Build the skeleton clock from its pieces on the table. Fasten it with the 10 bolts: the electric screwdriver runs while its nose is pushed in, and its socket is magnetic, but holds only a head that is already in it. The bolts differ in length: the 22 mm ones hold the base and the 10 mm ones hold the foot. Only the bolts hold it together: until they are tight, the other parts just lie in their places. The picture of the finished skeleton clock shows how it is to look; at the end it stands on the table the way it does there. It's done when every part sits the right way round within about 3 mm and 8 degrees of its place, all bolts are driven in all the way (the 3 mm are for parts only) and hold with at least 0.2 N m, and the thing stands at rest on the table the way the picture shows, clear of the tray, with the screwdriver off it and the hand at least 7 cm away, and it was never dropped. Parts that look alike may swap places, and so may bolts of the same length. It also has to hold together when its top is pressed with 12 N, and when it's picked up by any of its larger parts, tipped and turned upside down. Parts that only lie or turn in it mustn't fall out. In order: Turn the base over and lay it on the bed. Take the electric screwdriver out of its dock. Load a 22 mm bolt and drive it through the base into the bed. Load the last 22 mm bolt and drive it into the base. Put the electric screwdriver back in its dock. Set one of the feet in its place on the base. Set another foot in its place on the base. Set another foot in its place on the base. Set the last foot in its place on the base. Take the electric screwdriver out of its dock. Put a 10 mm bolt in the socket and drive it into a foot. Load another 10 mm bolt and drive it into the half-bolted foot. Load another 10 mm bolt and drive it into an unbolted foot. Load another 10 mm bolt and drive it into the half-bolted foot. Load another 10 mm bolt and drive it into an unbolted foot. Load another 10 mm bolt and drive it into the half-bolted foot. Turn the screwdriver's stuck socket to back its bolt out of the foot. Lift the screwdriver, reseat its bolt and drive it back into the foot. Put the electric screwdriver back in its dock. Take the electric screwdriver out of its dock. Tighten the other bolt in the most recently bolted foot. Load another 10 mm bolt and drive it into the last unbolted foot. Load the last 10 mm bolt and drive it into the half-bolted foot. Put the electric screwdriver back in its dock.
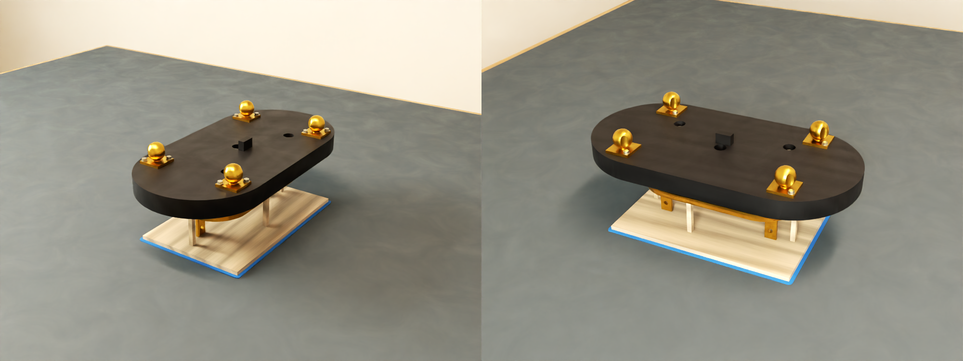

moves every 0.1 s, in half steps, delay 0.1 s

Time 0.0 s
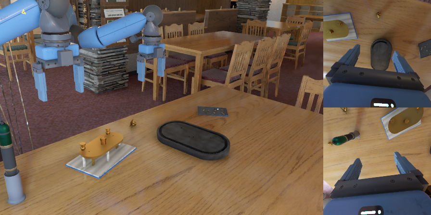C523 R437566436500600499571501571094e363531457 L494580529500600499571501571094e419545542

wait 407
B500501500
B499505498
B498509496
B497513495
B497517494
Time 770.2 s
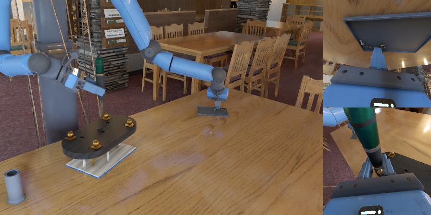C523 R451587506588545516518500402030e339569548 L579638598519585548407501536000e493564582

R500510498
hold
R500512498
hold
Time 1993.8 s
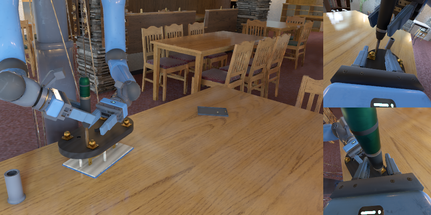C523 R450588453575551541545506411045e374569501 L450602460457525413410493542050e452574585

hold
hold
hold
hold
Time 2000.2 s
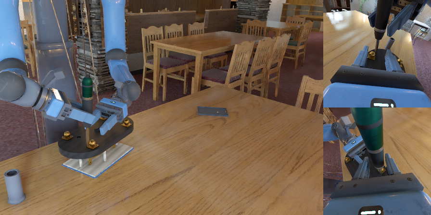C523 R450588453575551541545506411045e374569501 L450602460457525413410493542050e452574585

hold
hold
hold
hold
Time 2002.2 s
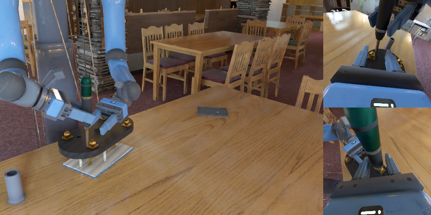C523 R450588453575551541545506411045e374569501 L450602460457525413410493542050e452574585

hold
hold
hold
hold
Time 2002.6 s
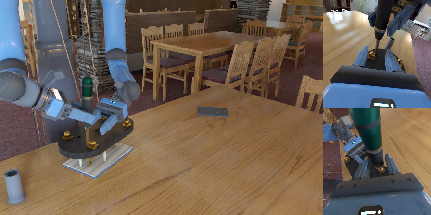C523 R450588453575551541545506411045e374569501 L450602460457525413410493542050e452574585

hold
hold
hold
hold
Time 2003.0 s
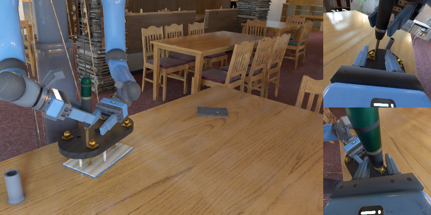C523 R450588453575551541545506411045e374569501 L450602460457525413410493542050e452574585

hold
hold
hold
hold
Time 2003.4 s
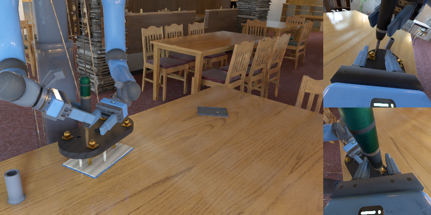C523 R450588453575551541545506411045e374569501 L450602460457525413410493542050e452574585

hold
hold
hold
hold
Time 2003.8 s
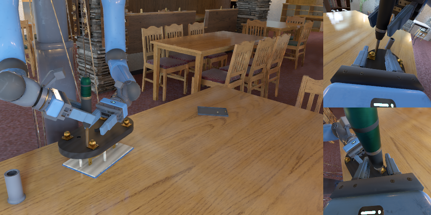C523 R450588453575551541545506411045e374569501 L450602460457525413410493542050e452574585

hold
hold
hold
hold
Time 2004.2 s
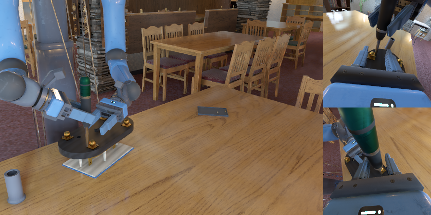C523 R450588453575551541545506411045e374569501 L450602460457525413410493542050e452574585

hold
hold
hold
hold
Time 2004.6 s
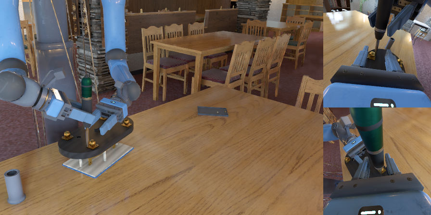C523 R450588453575551541545506411045e374569501 L450602460457525413410493542050e452574585

hold
hold
hold
hold
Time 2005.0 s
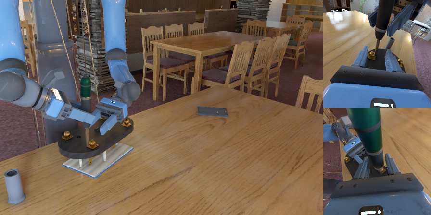C523 R450588453575551541545506411045e374569501 L450602460457525413410493542050e452574585

hold
hold
hold
R500500500500500500514 L497502496502500500492
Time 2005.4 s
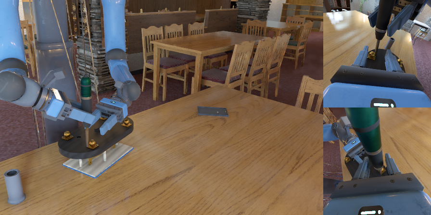C523 R450588453575551541545506411045e374569501 L450602460457525413410493542050e452574585

L491506483506500499500
L486508472508500499483
R498498500502500498500 L485510466510500498500
L485508468510500498486
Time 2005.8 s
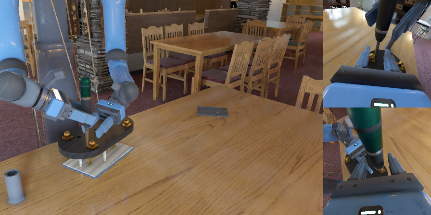C523 R450588453575551541545506411059e374569501 L448604455457529414410491542035e453574582

L488506474508500497500
L489504479504500497497
R500498500 L491506483
L491506483500500500497
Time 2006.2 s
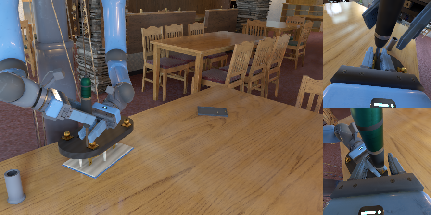C523 R450588453576550542545507411059e374569501 L445605449458534416410491542025e454573576

L489508483
L492508485
hold
hold
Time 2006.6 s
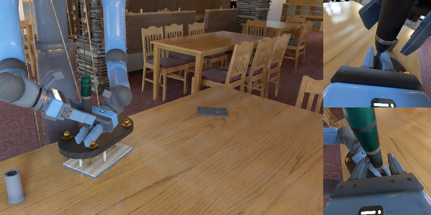C523 R450588453576550542545507411059e374569501 L444607446458533416410491542022e454573573

L498500502
hold
hold
hold
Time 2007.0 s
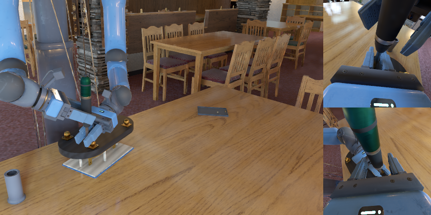C523 R450588453576550542545507411059e374569501 L443607446458533416410491542022e454573572

hold
hold
hold
hold
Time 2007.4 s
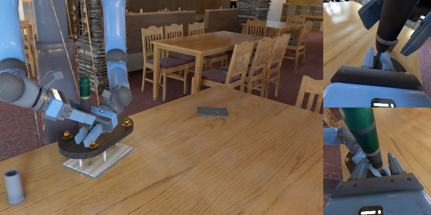C523 R450588453576550542545507411059e374569501 L443607446458533416410491542022e454573572

hold
hold
hold
hold
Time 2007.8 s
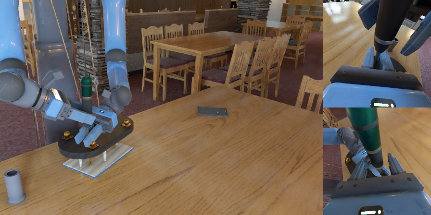C523 R450588453576550542545507411059e374569501 L443607446458533416410491542022e454573572

hold
hold
hold
hold
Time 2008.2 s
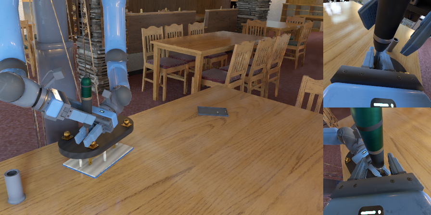C523 R450588453576550542545507411059e374569501 L443607446458533416410491542022e454573572

hold
hold
hold
hold
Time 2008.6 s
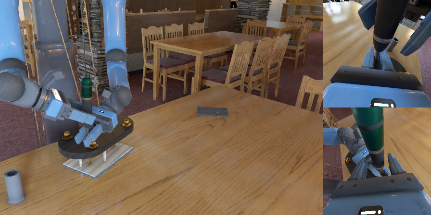C523 R450588453576550542545507411059e374569501 L443607446458533416410491542022e454573572

hold
hold
L500498500500506500500
L496498501500518502500
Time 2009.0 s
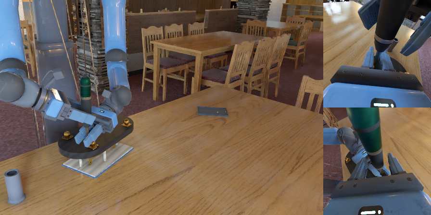C523 R450588453576550542545507411059e374569501 L443607446457534416410491542022e454573572

L494498503498528502500
L495498505498530502500
L493498507498532502500
L491498507498532502500
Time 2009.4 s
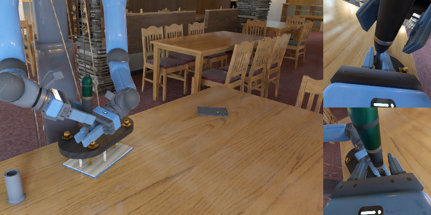C523 R450588453576550542545507411059e374569501 L442606447441532426420490559022e457571567

L493498507498532502500
L493498507498532502500
L495498507498532502500
L495500507498532502500
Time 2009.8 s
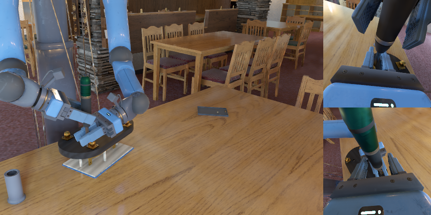C523 R450588453576550542545507411059e374569501 L441606448424529442437490577022e461568557

L495500507500532502500
L495500507500532502500
L497498505498528502500
hold
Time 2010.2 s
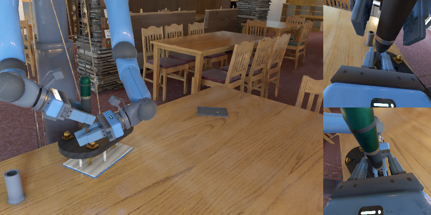C523 R450588453576550542545507411059e374569501 L440606450412527461457490590022e466560543

L500498502
hold
hold
hold
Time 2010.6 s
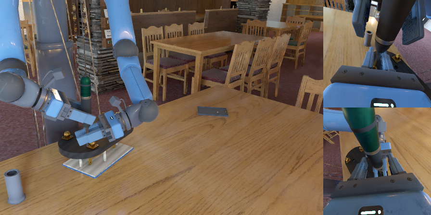C523 R450588453576550542545507411059e374569501 L440606450411527464460490591022e468557539

R500500500
hold
hold
L498500500500502500500
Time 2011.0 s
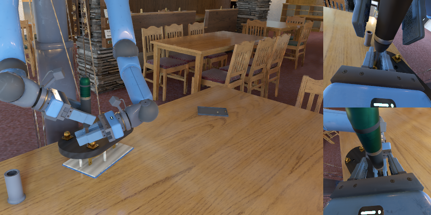C523 R450588453576550542545507411059e374569501 L440606450411527464460490591022e468557539

hold
L500498500
hold
hold
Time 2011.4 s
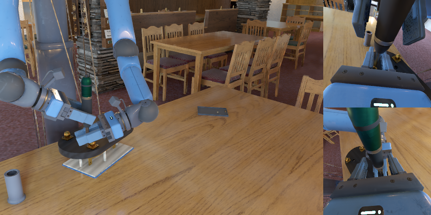C523 R450588453576550542545507411059e374569501 L440606450410527465461490592022e468557539

hold
hold
hold
hold
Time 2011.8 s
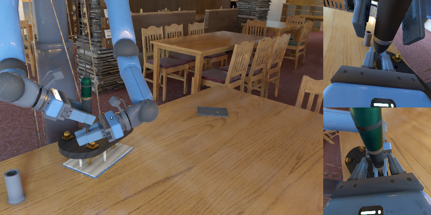C523 R450588453576550542545507411059e374569501 L440606450410527465461490592022e468557539

hold
hold
hold
hold
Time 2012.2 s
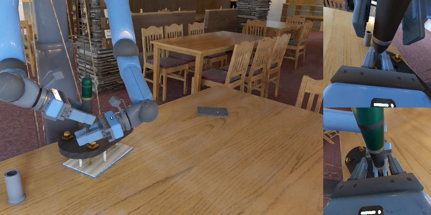C523 R450588453576550542545507411059e374569501 L440606450410527465461490592022e468557539

hold
hold
hold
hold
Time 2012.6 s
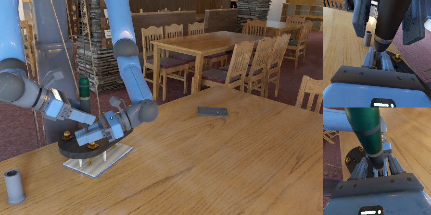C523 R450588453576550542545507411059e374569501 L440606450410527465461490592022e468557539

hold
hold
hold
hold
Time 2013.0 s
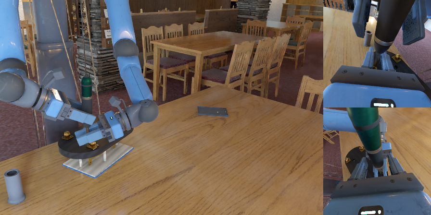C523 R450588453576550542545507411059e374569501 L440606450410527465461490592022e468557539

hold
hold
hold
hold
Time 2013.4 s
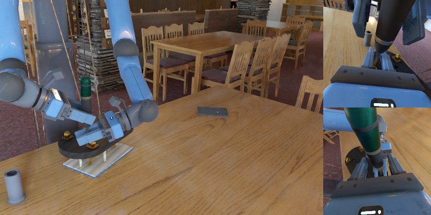C523 R450588453576550542545507411059e374569501 L440606450410527465461490592022e468557539

hold
hold
hold
hold
